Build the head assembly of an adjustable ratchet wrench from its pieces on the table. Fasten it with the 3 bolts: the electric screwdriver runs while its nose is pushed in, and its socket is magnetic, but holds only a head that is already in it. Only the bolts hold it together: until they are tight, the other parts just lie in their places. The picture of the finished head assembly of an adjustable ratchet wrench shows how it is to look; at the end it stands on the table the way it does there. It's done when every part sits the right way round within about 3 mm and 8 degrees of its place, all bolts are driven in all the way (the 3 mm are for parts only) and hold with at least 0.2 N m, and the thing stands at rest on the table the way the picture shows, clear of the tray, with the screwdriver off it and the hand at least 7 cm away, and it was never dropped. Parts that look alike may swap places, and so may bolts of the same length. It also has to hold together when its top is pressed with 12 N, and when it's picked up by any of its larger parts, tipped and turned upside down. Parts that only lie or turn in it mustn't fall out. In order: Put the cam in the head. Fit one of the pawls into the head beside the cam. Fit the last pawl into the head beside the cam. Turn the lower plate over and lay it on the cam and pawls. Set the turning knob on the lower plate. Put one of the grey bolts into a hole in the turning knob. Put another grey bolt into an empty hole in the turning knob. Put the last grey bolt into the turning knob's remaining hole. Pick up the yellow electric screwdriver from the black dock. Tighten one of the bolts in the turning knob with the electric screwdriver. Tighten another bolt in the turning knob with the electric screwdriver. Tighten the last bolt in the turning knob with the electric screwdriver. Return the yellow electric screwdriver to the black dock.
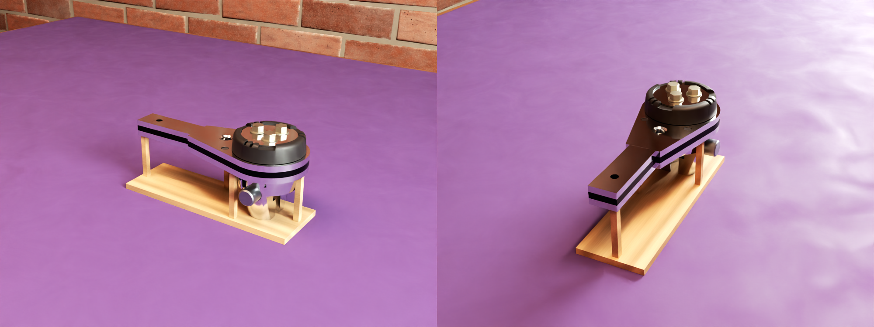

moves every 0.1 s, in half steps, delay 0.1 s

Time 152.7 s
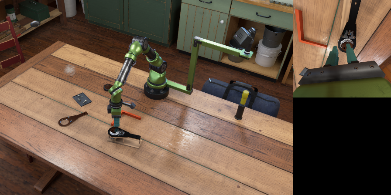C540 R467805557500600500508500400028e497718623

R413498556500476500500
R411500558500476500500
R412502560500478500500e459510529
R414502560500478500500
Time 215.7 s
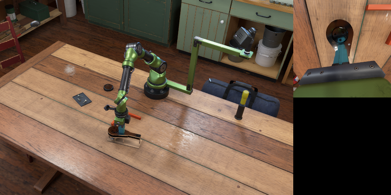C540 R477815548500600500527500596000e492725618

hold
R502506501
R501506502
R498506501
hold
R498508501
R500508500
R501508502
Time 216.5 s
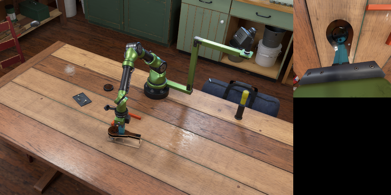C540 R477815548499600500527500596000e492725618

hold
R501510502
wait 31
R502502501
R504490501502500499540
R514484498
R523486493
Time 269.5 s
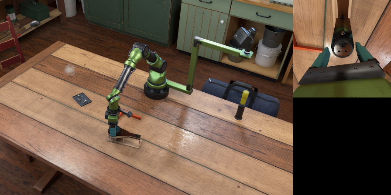C540 R467812552500600500490500400082e501722615

R475476528500532500500
R465488544500544500500
R460496554500552500500
R459500558500558500500
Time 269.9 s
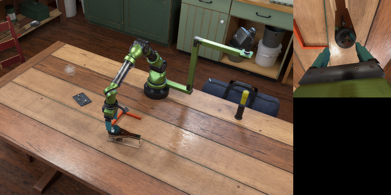C540 R462808558499600500469500405082e501720618

R459498558500560500500
R457498559500560500500
R457498557500558500460
R455500558500558500460
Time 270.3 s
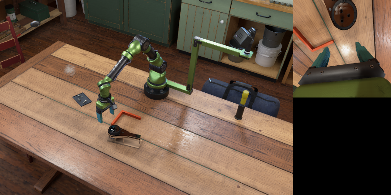C540 R452807572500600500427500431082e501717623

R454502556500558500460
R455504558500560500460
R455506558500560500460
R457506559500558500468
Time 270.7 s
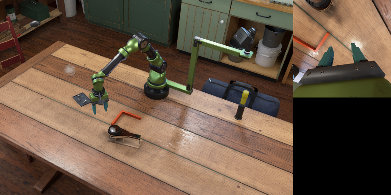C540 R442808584500600500405500470042e499716625

R459506558500558500500
R459508556500558500500
R460510554500558500500
R458508555501560502500
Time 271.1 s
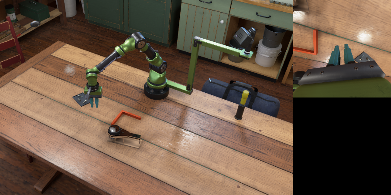C540 R433810597500600499401500513017e495717626

R459504556501560502500
R463508557500558500500
R464512559500558500500e476510509
R460512560500560500500
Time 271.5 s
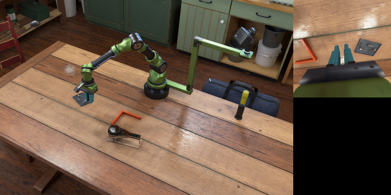C540 R425811609500600500416500555017e491719627

R456514561500560500500
R457514559500558500500
R457514557500558500500
R457514557500558500500
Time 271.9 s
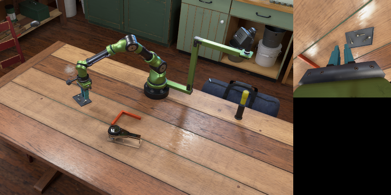C540 R415814622500600500448500586017e484724628

R455516558501558502500
R458514555501556502500
R463512551500552500500
R468512545500546500500
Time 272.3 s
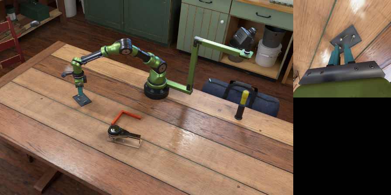C540 R406817634500600500489500599017e477730629

R472514540500540500500
R477518534500534500500
R482522524500526500500
R490526514501514502500
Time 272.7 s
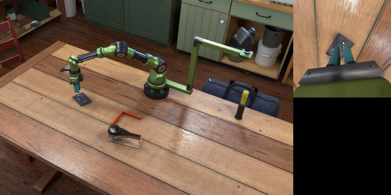C540 R401821642500600499518500598017e471736630

R497526505501506502500
R500516500
hold
hold
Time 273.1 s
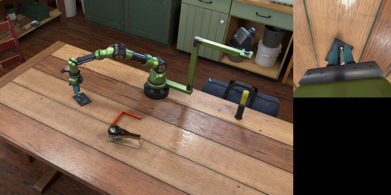C540 R400825643500600500522500598017e470737630

R500500500
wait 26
R500504500
R499514498500498500500
R499524496500496500500
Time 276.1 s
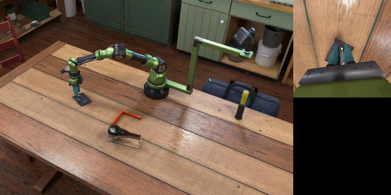C540 R400826643499600500522500598017e470738630

R499524498500496500500
R500520500
R500516500
R500512500
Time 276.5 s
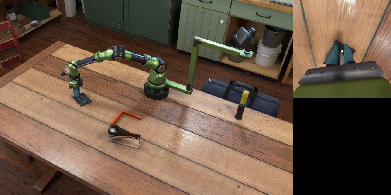C540 R400831643500600500520500598017e469740629

hold
hold
R500502500500500500483
hold
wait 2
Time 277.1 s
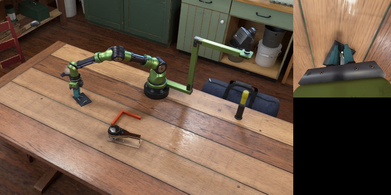C540 R400831643500600500520500598015e469740629

hold
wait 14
R501490498
R503472497500498500500
R511458488496492499500
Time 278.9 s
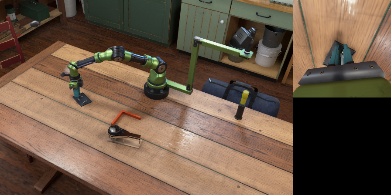C540 R400831643500600500520500598013e469740629

R523456474491484499500
R537462455487474498500
R548470439482464497500
R558474430476458497500e536452521
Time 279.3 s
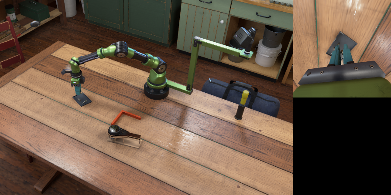C540 R405822637500600494508506599013e474733630

R563478420473454500500
R567478417471452502500
R568480414472452504500
R567478417471452507500
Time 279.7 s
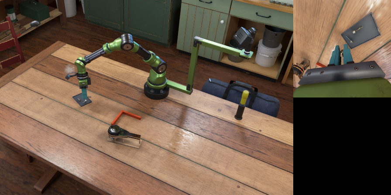C540 R418817621505597476475524594013e482723634

R567476417469454509500
R566474421470456511500
R565474426469456514500
R565474424467456516500
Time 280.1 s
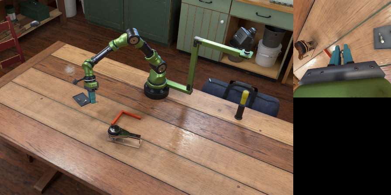C540 R434811601510589456440540569013e491715638

R564474422468458518500
R565474418468458520500
R567474417467460521500
R567474419467462523500
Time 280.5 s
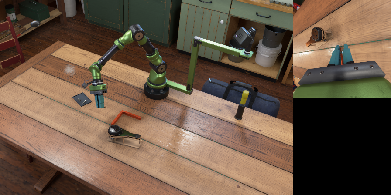C540 R448806584514579440417542536013e496711641

R568474421466464525500
R565474424466466527500
R560474429466470527500
R555476435470472526500
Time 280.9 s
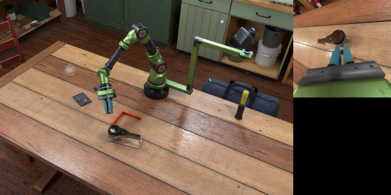C540 R460801569517567428405532507013e499710641

R550478443472476525500
R546484451475480522500
R539488457479484519500
R533494465482488516500
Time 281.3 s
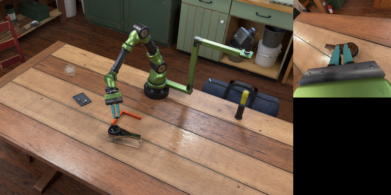C540 R472796555520553418402511483013e500710640

R527498471486490515500e491506497
R517508480490494509500
R507518489495496506500
R505518496
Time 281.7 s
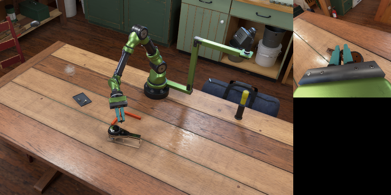C540 R477797549521548415403500476013e497712638

R502510499
hold
hold
hold
hold
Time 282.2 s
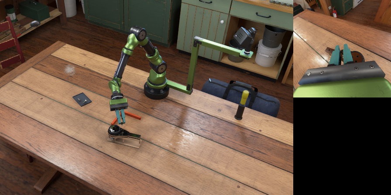C540 R478799549521547415403499476013e497712638

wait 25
R491500497
R477500492
R464500490498500499500
R457500488
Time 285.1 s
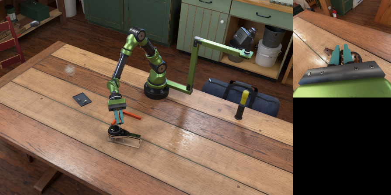C540 R474799548521547415403500475013e495713637

R457502488
R465504490
R479510494
R489514497
